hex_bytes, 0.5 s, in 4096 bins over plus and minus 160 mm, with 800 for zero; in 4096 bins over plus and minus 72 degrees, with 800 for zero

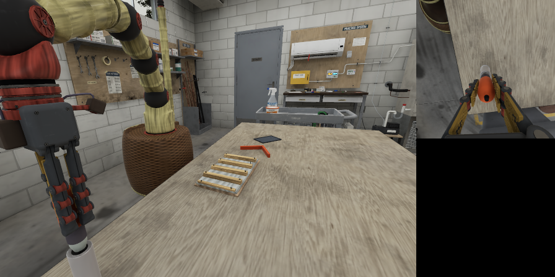R -238 201 261, 2 100 -1, 87 -2 -49, 33. Base. Camera 1141, -1 29 96, 100 3 0

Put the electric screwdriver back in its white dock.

7FD802881800800800D18800800800
